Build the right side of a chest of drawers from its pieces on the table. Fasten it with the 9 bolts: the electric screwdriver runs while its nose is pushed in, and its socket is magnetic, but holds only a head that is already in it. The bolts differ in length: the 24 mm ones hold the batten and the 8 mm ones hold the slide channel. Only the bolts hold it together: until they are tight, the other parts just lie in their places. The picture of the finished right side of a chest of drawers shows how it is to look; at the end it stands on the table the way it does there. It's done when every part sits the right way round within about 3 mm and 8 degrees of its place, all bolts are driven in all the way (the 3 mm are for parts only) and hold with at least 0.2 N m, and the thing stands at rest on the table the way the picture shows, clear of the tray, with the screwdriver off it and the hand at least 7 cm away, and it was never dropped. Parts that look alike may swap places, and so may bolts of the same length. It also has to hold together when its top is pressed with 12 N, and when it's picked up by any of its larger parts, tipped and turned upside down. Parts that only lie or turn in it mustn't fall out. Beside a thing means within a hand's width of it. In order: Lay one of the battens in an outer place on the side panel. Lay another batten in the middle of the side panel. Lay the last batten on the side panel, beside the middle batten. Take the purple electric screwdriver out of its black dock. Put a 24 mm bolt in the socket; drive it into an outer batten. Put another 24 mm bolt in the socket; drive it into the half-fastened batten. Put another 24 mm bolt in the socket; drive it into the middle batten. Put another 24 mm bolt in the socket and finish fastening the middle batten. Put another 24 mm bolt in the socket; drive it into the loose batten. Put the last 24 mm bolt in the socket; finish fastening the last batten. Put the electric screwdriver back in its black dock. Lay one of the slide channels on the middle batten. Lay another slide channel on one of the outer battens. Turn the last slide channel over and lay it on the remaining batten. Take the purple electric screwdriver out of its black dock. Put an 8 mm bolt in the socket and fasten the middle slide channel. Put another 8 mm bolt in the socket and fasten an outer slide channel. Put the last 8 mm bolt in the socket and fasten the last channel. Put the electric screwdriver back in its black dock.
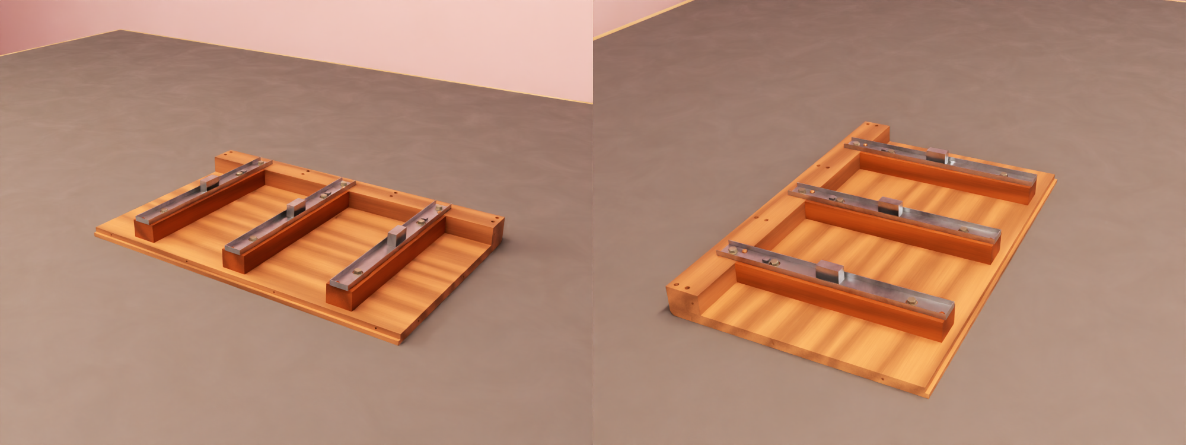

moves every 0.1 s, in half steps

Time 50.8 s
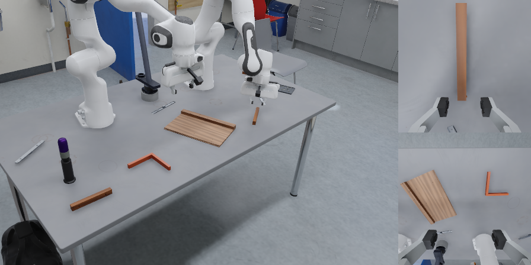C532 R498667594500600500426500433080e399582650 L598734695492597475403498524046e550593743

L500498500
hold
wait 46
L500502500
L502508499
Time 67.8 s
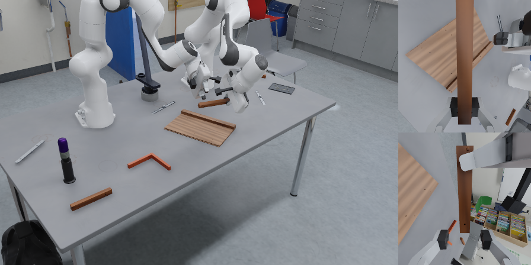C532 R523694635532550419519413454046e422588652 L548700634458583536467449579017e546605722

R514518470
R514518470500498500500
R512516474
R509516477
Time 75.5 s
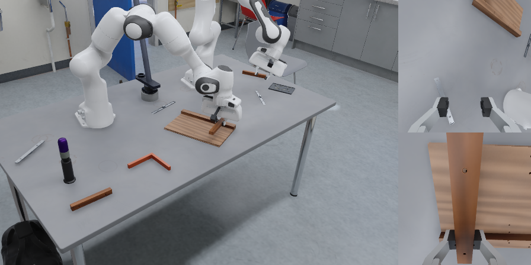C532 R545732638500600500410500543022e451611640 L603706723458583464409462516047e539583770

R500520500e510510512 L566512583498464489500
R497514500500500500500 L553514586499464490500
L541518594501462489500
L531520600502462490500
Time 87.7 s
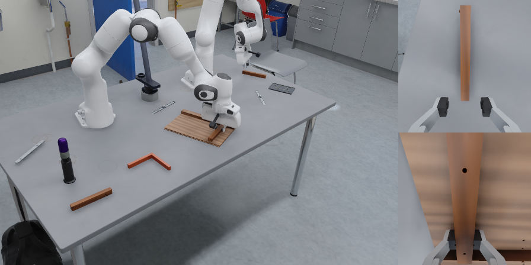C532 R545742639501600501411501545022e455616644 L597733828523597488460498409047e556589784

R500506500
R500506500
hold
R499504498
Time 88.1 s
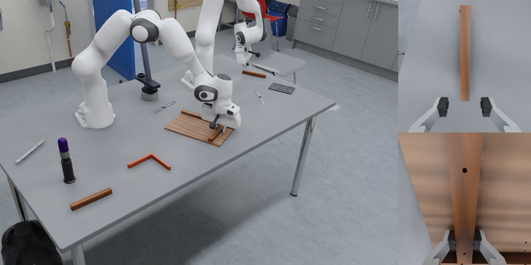C532 R545743639501600500411501546022e456617644 L597733828523597488460498409047e556589784

hold
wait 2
Re502502514
hold
hold
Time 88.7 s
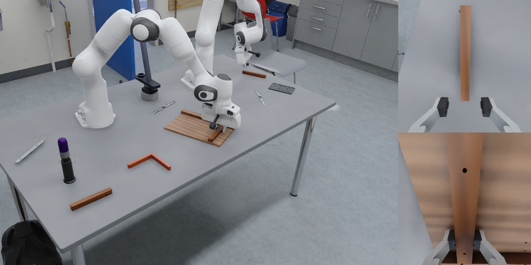C532 R545743639501600501411500545022e456616646 L597733828523597488460498409047e556589784

R499502498
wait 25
R500500500500500500516
hold
hold
hold
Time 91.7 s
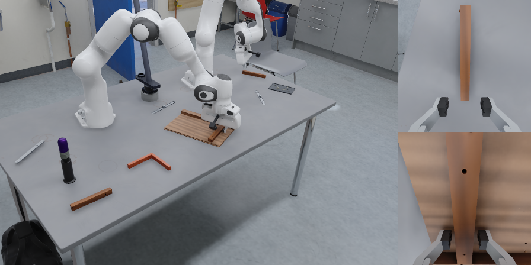C532 R545743639501600501411500546038e456617646 L597733828523597488460498409047e556589784

R500496500
R500488500
R500478500
R500466500
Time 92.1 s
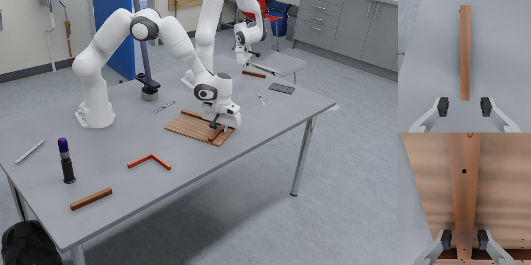C532 R544741639501600501411501546038e455615646 L597733828523597488460498409047e556589784

R500460500
R501464502
R500476500
R500488500
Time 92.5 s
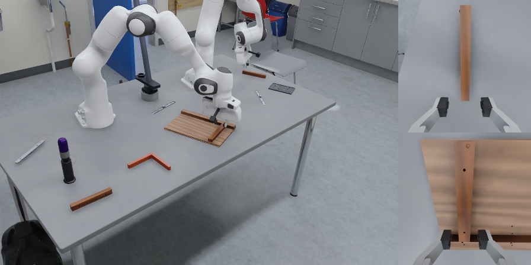C532 R544734639501600501411501546038e452611646 L597733828523597488460498409047e556589784

hold
hold
hold
Re503502519
hold
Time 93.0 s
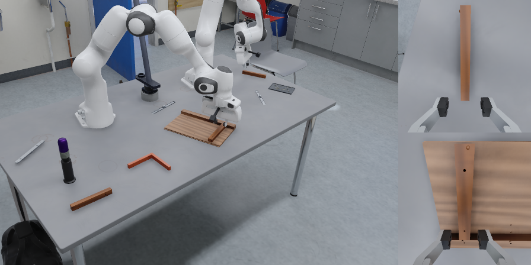C532 R544733638501600501411500546038e452611648 L597733828523597488460498409047e556589784

hold
hold
hold
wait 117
L500502500
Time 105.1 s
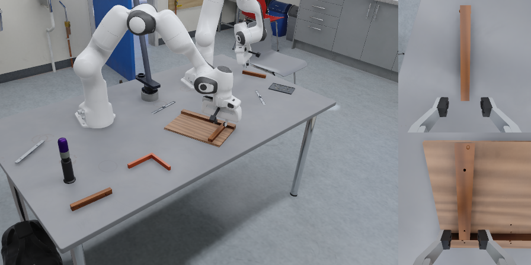C532 R545733639501600501411500546038e452611649 L597733828523597488460498409047e556589784

L500508500
L500516500
L499524498
L500530500500502500500
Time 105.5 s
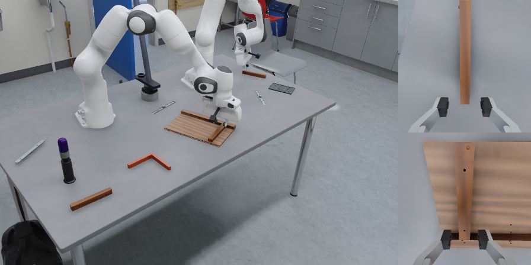C532 R544733639501600501411501546038e452611649 L597736828523597488460498409047e561591784

L500534500
L499532498
L500526500
L500520500
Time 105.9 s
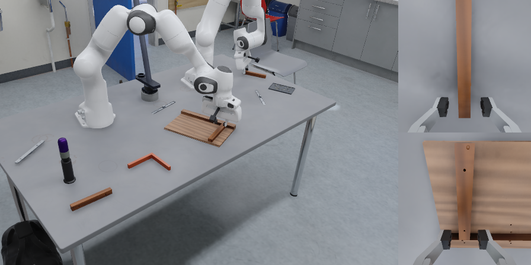C532 R544733639501600501411501546038e452611649 L597743828523597488459498409047e568595784

L500512500
L500506500500500500460
L500502500500500500460
L500502500500500500460
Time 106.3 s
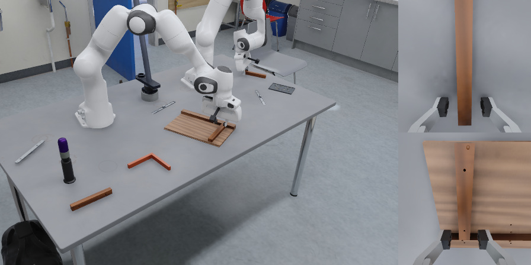C532 R545733639501600501411501546038e452611649 L597745828523597488459498409046e571597784

hold
L500500500500500500469
hold
hold
hold
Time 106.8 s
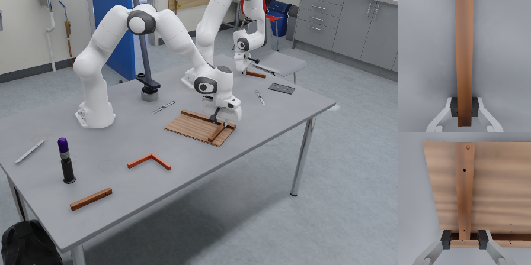C532 R544733639501600501411501546038e452611649 L597745828523597488459498409017e571597784

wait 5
Le507504483
hold
hold
hold
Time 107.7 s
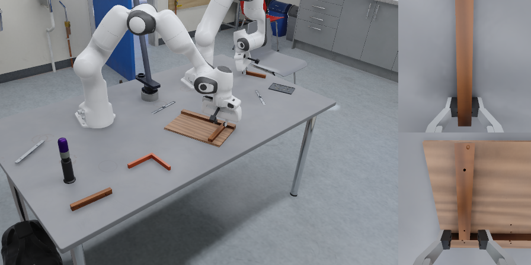C532 R545733639501600501411501546038e452611649 L597745828523597488459498409017e572597782

L500500500
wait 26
R500500500500498500508 L500498500
R499496498500494503500 L500492500
R496488498501486504500 L500482500
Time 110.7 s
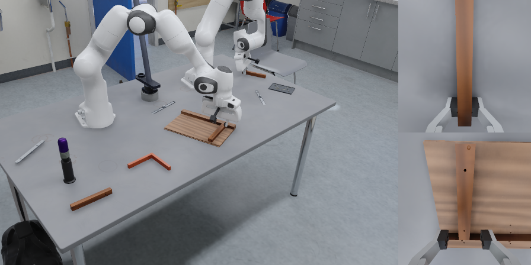C532 R544733639500600500410500544046e452611649 L597744828523597488459498409017e571597782

R493478495504470505500 L502474496
R491470492507454505500 L505466490498502501500
R487460488509442508500 L512458477498506504500
R485452486512432508500 L523454462497512505500
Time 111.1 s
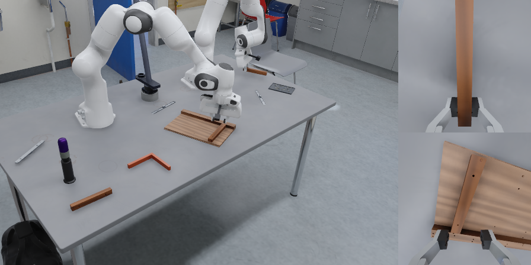C532 R542727637495600504401495514046e449608645 L598737825522597486457497410017e562592781

R485446486515424508500 L535460443497520505500
R485444486518420506500 L545468430495524507500
R484444487520420504500 L550478417497528508500
R484446485521424503500 L555482413499528508500
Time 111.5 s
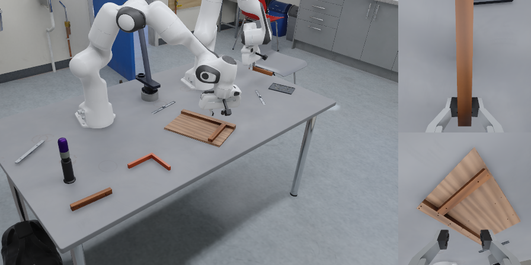C532 R539717635488599509407492464046e444603640 L605731814515597481446492416017e553587779

R483448486523426502500 L557484406502530509500
R484448485524426500500 L555480405505532509500
R484446487528424499500 L548480403508532506500
R485442486531422497500 L540480402510530505500
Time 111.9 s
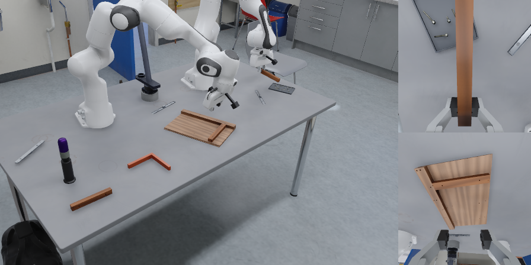C532 R535706632481597516441501419046e439601636 L617728794503598482429490430017e552586774

R485442486532424494500 L527480403511528506500
R485446489532426494500 L514480406512528505500
R482448489532428491500 L499480401513530502500
R483448486535430488500 L488480394516532500500
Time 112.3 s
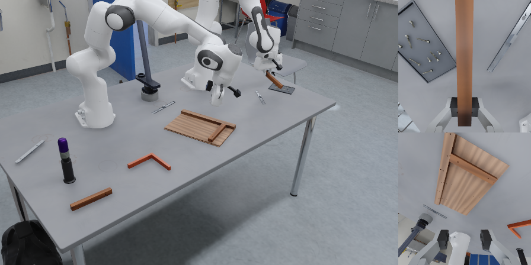C532 R531693629473593525501526403046e435599632 L621723771496600492415493448017e548585771

R483448486536432487500 L484482392519532497500
R481454490536434487500 L481484395517532496500
R483468496531446487500 L481482398516532491500
R484486500523460490500 L479482402516530488500
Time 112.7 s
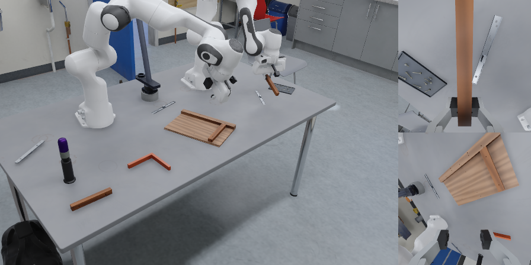C532 R527685626469589532543544421046e433598629 L618720751498600505406500465017e543584769

R487502503516474494500 L470482401517532486500
R488510505510484496500 L459482403515534484500
R490514506504492499500 L451482410513534481500
R492510507 L447482417510532478500
